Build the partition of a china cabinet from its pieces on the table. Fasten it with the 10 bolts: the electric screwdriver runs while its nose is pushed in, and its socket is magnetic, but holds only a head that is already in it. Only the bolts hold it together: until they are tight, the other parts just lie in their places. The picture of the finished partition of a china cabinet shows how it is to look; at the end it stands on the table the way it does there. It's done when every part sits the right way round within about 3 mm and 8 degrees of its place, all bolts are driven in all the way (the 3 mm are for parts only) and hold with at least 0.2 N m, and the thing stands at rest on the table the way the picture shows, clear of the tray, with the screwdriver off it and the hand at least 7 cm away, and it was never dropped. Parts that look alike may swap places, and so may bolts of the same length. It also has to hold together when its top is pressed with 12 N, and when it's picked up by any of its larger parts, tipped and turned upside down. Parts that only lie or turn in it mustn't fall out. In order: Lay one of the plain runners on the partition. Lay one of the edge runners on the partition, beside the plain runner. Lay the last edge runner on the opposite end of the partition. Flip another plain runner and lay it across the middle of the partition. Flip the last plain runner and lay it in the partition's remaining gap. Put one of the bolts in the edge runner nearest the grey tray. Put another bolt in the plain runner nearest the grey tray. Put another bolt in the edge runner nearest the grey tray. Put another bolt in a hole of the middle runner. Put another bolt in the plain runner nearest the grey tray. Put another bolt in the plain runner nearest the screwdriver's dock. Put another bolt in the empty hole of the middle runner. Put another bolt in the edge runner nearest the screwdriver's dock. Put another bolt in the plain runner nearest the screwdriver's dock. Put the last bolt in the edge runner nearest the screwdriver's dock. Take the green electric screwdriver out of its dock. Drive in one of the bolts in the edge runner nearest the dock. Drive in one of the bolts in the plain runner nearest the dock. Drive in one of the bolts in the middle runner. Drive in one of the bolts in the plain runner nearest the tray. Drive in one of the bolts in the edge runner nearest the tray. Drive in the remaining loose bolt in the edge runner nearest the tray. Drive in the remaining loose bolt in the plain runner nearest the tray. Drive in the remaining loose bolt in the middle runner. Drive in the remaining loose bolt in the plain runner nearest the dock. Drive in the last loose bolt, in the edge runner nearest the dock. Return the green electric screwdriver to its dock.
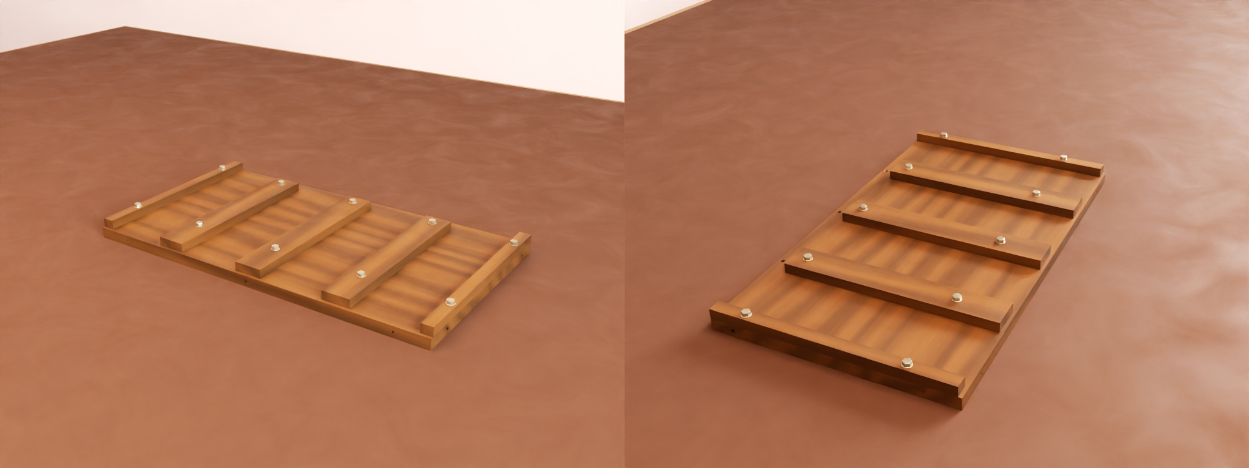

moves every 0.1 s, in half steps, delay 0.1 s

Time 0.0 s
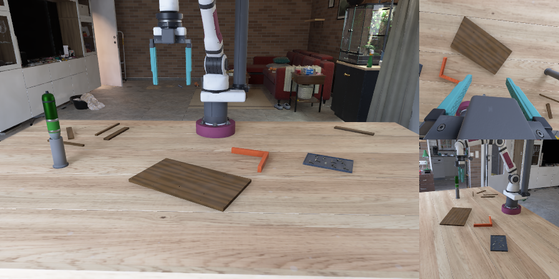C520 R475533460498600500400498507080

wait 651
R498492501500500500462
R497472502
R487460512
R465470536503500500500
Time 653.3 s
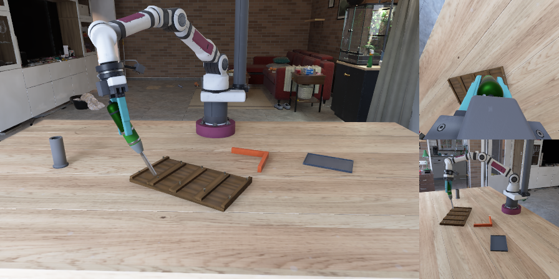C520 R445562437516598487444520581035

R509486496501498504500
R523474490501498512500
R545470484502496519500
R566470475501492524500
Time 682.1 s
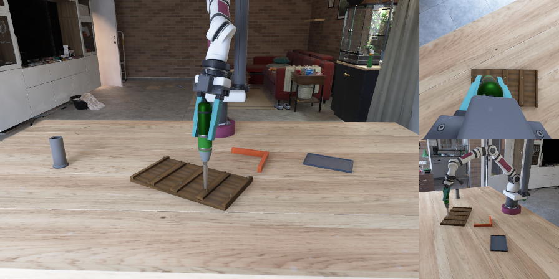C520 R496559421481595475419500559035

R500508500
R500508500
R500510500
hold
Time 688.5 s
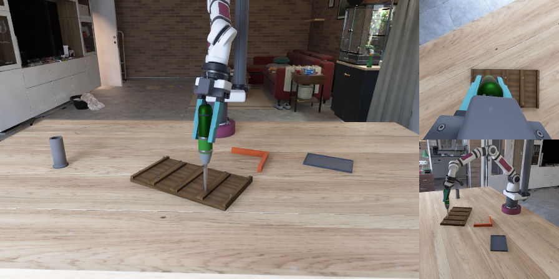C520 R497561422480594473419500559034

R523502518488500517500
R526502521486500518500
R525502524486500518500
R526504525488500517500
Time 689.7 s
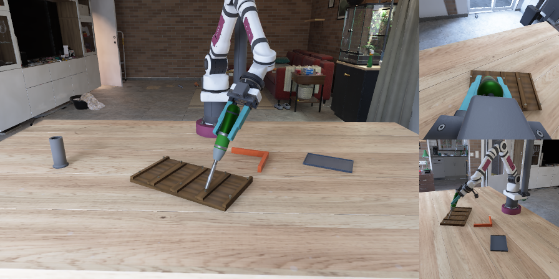C520 R508562432452572450421490561035

hold
hold
hold
hold
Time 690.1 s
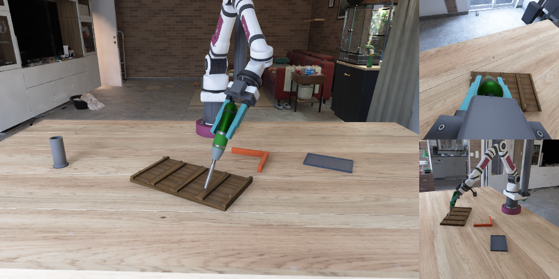C520 R507561430453573450421491561035

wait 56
R503494498501500502500
R507484492503502500500
R510478483506504498500
R516478471509506496500
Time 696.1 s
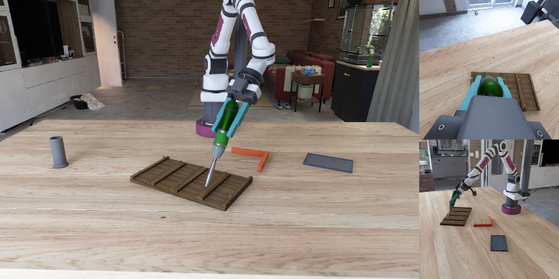C520 R508560430453574452422490561035

R520480463512508493500
R516482458513508488500
R509484458512506483500
R503486458512504479500
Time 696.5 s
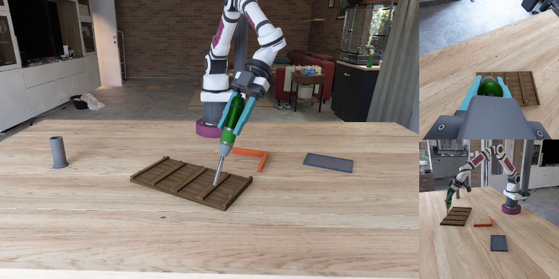C520 R512556421456582464425488565035

R500488460510502477500
R496494465509500478500
R494498472506498481500
R493502478505498484500
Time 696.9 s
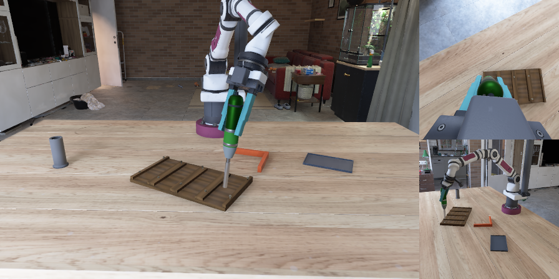C520 R512554414470591472424495565035

R494508485503498488500
R497514492500498493500
R498512497
hold
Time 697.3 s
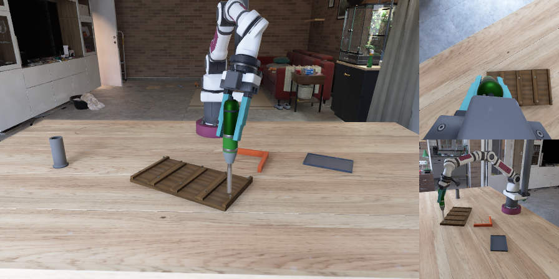C520 R511556411478594474423500564035

R498500501502500499500
hold
hold
hold
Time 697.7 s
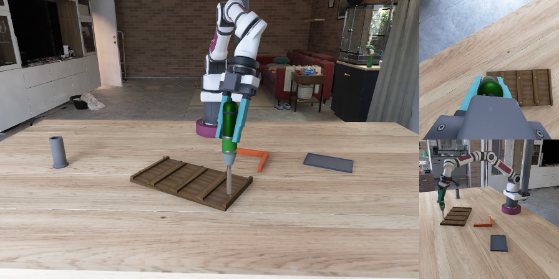C520 R511557411478594474423500564035

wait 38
R501498502
R505502504
R508506507
R505510506
R501510502
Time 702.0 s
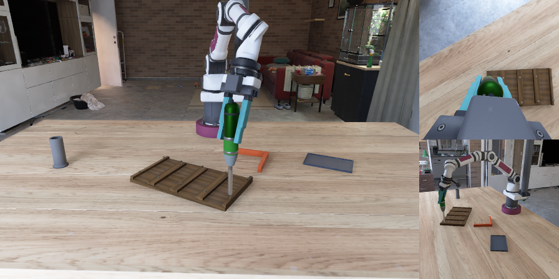C520 R512558412478594474423500564035

R500508500
R500506500
R500504500
hold
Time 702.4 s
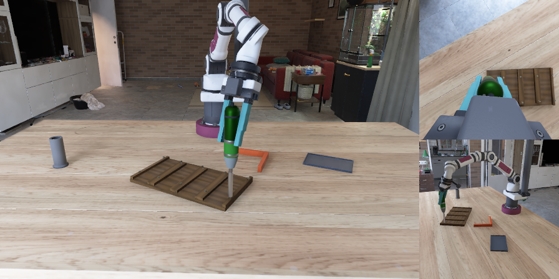C520 R512560412478594474423500564035

R500506500
hold
R500506500
R500508500
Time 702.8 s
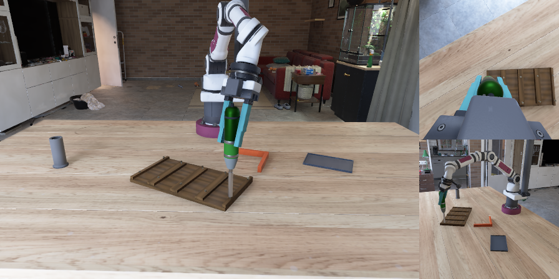C520 R512560412478594474423500564035

hold
hold
hold
R500508500
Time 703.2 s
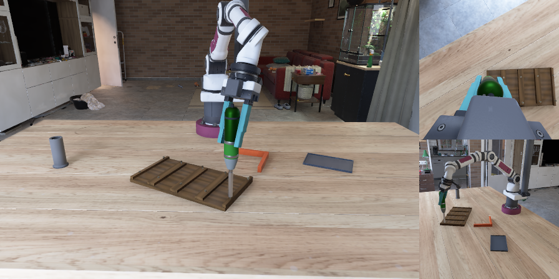C520 R512560412478594474423500564035

hold
hold
hold
hold
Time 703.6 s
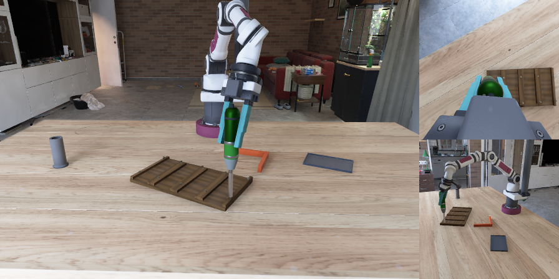C520 R512560412478594474423500564035

hold
hold
R499508498
hold
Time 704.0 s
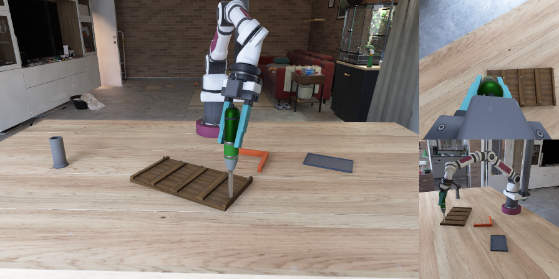C520 R512561412478594474423500564035

hold
hold
R500508500
hold
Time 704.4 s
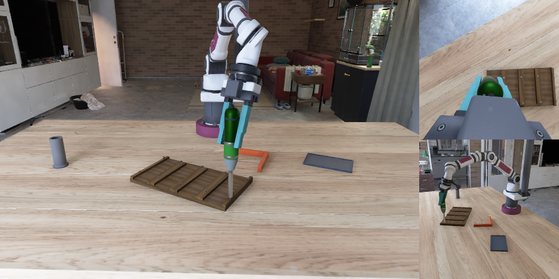C520 R512561412478594474423500564035

R500506500
hold
hold
hold
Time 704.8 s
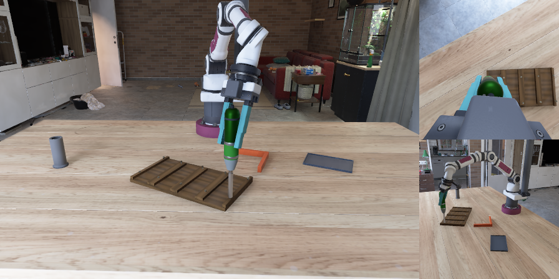C520 R512561412478594474423500564035

R500508500
hold
hold
hold
